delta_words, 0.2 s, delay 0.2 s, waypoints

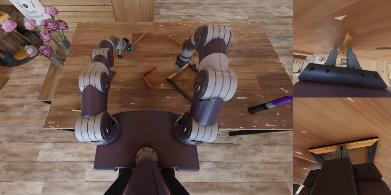R 244 710 510, 1 100 -1, 77 0 64, 7. L -126 720 742, 40 71 58, -82 0 57, 31. Base. Head 0 68. Camera 743, 0 93 37, 100 0 0

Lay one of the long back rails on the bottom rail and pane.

R down 1 cw 1 close 7 L right 0 cw 1 close 31 B500500500
